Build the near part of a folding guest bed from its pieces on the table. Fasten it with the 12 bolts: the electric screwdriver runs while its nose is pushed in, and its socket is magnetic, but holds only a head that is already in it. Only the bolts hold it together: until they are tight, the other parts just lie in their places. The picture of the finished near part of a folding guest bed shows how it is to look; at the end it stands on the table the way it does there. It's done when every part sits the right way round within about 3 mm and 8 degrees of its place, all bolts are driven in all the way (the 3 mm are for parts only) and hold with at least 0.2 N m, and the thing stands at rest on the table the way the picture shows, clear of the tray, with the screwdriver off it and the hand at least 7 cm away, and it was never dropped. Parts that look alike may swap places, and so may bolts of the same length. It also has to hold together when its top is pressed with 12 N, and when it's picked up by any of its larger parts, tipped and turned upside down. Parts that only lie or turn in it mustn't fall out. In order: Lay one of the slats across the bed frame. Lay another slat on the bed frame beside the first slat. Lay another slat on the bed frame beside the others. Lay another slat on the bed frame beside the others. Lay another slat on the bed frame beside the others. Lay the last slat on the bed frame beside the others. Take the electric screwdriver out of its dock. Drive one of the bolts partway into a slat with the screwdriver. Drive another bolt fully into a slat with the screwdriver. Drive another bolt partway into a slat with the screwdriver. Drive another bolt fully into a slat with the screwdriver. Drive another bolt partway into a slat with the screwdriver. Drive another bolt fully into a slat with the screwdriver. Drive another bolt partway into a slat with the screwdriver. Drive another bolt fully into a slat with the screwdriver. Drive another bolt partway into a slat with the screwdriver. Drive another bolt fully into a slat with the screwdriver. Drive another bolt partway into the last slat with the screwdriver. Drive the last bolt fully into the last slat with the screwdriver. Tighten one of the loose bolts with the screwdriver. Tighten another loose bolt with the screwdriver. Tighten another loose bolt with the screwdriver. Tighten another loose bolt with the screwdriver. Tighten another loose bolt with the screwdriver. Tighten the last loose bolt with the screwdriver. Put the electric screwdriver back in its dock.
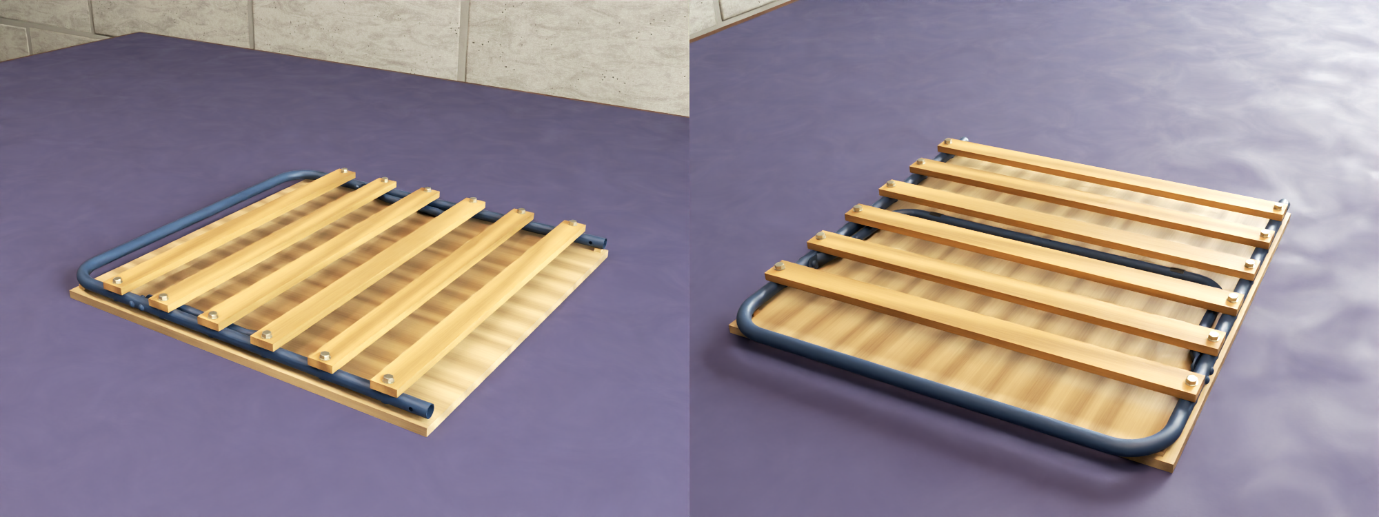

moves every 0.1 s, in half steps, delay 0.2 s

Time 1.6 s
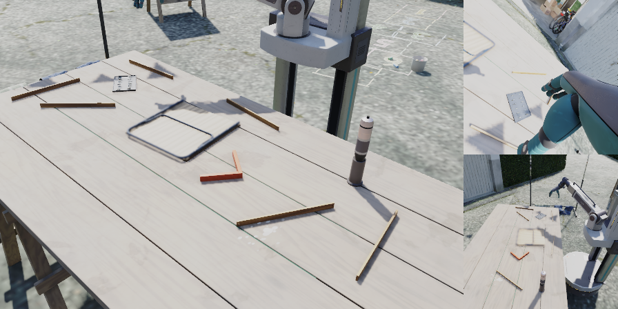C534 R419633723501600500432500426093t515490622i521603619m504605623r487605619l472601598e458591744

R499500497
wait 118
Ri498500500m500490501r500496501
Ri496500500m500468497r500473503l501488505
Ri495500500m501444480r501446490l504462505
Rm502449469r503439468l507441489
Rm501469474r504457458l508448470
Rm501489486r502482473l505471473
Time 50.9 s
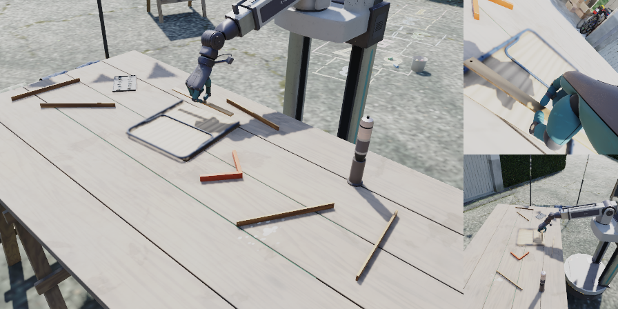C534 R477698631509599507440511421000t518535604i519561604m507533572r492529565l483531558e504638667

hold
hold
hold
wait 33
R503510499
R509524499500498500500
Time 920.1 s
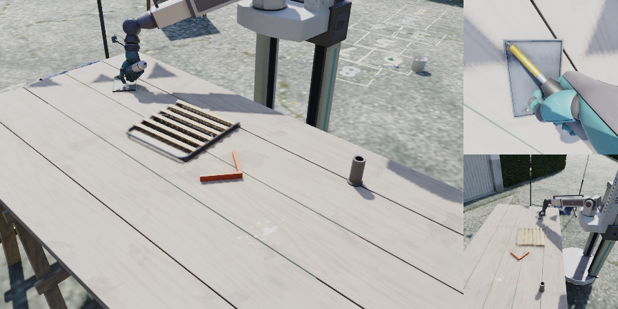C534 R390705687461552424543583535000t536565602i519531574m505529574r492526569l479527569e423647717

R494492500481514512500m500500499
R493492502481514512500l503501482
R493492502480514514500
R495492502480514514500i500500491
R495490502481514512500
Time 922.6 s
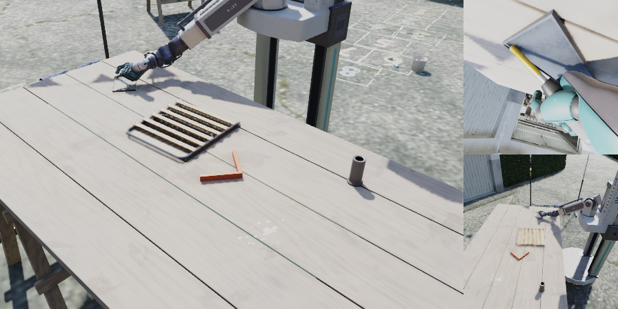C534 R383691693419454463477583449000t536565602i519531574m506528574r492526569l479527569e452674726

R497496501
R496498499503498497500m500500499
R496500499507494492500
R497500497511492491500t498503497
R495500496512492489500
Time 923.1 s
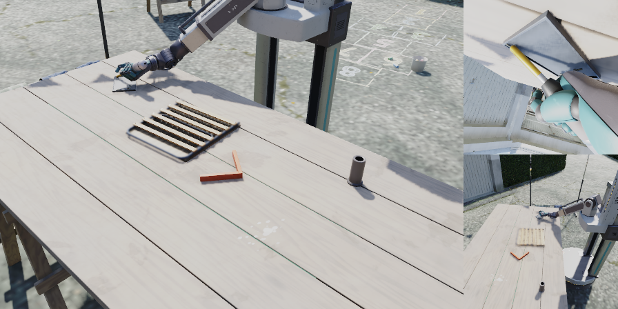C534 R383690694420449468471579446000t536565602i519532574m506528574r492526569l479527569e453677724

R497500497511494491500m500501499
R499500497506496494500l504501482
Rt499503499
R498498499501498496500
R501494498t499502500i502500491
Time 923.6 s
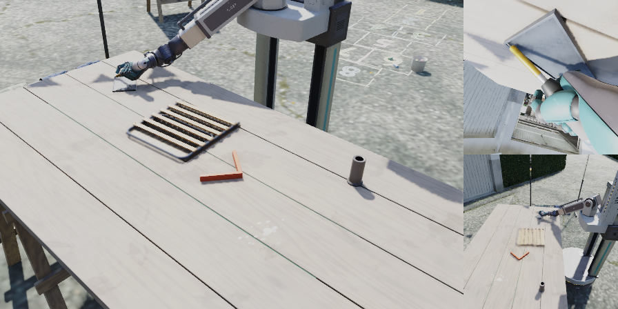C534 R383690693419456461479584450000t536566600i519531574m506529574r492526569l479527569e452673726

R503490497
R504486495
R505484493i501500491
R502488494
Rl503501482
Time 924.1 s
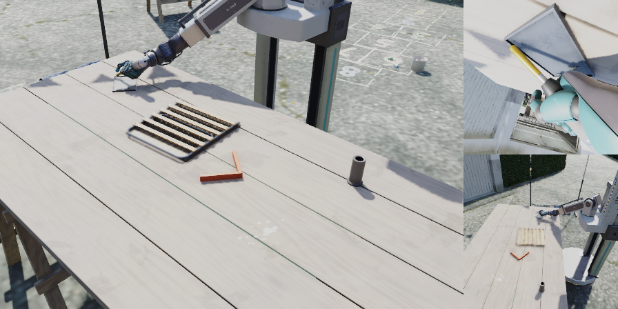C534 R384688693419457460479584450000t537565602i520531574m506529574r492526569l479527570e452671726

Rm499500499
hold
Rm500499499
hold
Ri500500491
hold
hold
Rm500500499
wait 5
Ri501500491
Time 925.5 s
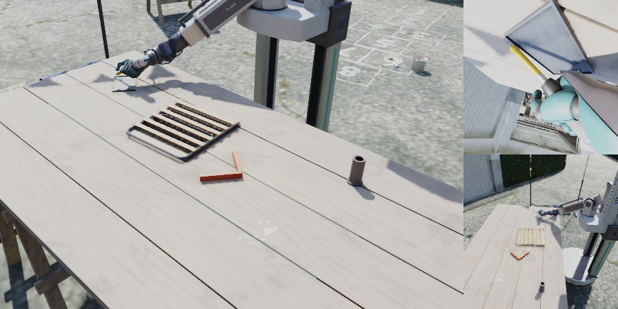C534 R384687692419457460479584450000t536565602i519531574m505528574r492526569l479527570e453670726

Rm500501499
Rt498503499
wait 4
Rt497503498
Rm500500499
hold
Rl502500482
hold
hold
Rm500499499
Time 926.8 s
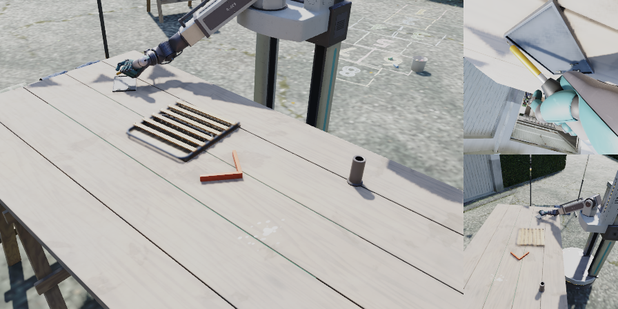C534 R384687692419457460479584450000t536565602i519531574m505529574r492526569l479527569e453670726

hold
Rl503501482
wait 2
Rm501500499l503501482
Rt498502498
hold
Rm500500499
R505496493501498496500
R513490481502496494500l504501482
R526482462504490489500t499502500
R539474442507484486500
R543468424510480484500m499501499
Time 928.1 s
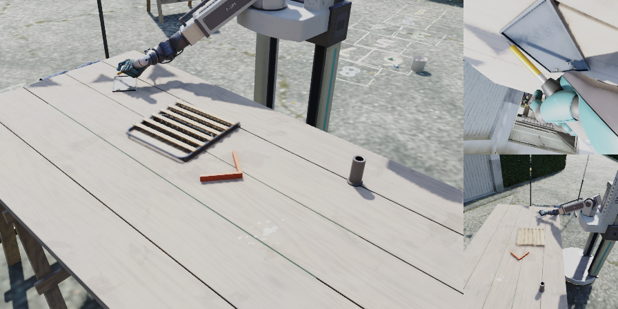C534 R386686690419459458482585450000t536565601i519531574m506528574r492526569l479527570e454669725

R539468412509478480500
R533470405509476480500
R530472402511476481500
R531476403511476481500m500500499
R535478404509476480500
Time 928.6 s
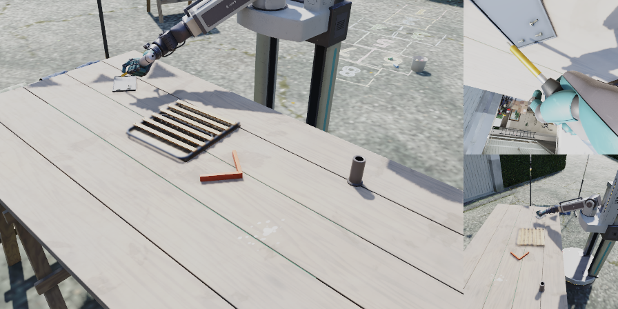C534 R396680668423474441504590456000t536565602i519531574m505529574r492526569l480527570e457656714

R543480407509476480500
R548482409509476480500l503500482
R553484413509476480500t498503498
R558486417509476480500
R563486420510476482500m501499499
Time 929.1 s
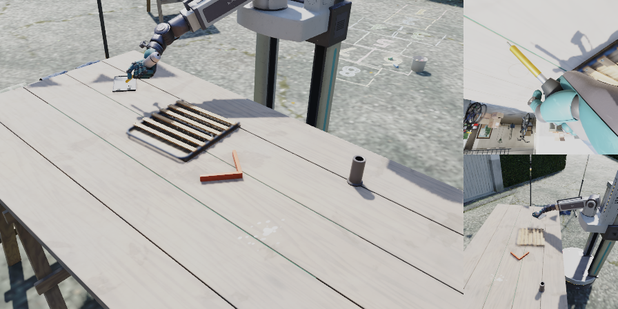C534 R408675643434491425527590466000t536565602i519531574m505529574r492526569l479527570e457644699

R568488424510478482500
R574488428508478482500
R578490434508478482500
R581490437508476482500
R584492440509476480500
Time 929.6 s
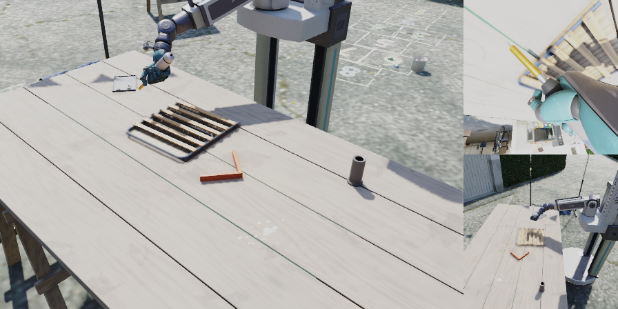C534 R427673623449506414545587480000t536565601i519531574m506529574r492526569l479527570e461637684

R585494443509476480500
R585496443509476480500t498503499
R582496440509476480500
R576496433511476481500m499500499
R570498425511476481500
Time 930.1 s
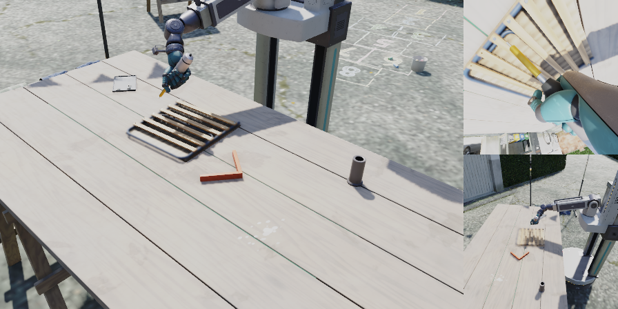C534 R450672607469520407561579497000t536565601i519531574m506528574r492526569l479527570e468632671

R566502419509474480500
R562502418509474480500
R560502417509474480500
R561504415509474480500m500501499
R563506416510474478500
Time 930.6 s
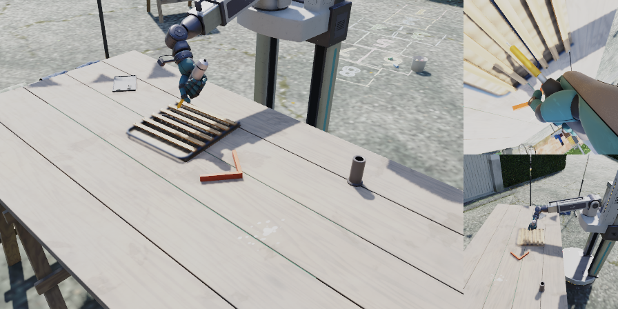C534 R469673588493531405571568517000t536565602i519531574m505529574r492526569l479527570e470631651

R563508416512476479500
R562510418511476481500m501500499
R556514424508476482500
R547518436508480484500
R530522455506486489500
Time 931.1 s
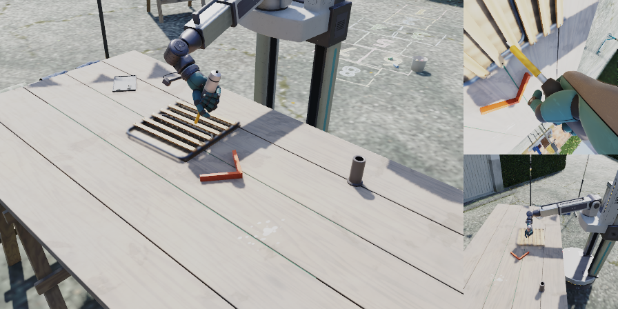C534 R486676566519538410576553538000t536565602i519531574m506529574r492526569l479527570e471633624

R517524476503492492500
R503522492
R498516499r499503483
R497508501
R497502501502500501500m500499499
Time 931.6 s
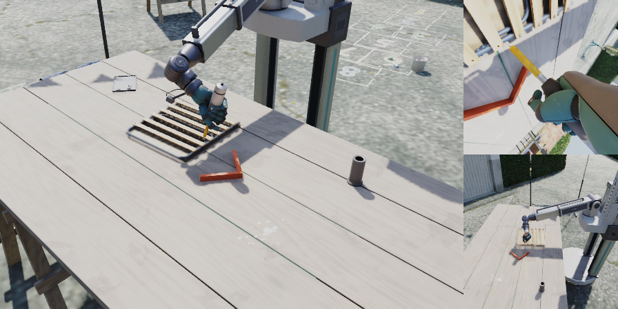C534 R493682558530538413576546546000t536565602i519531574m506529574r492526569l479527570e471640610

hold
R499498502501500503500i502500490
hold
hold
R497496501502500501500m499500499
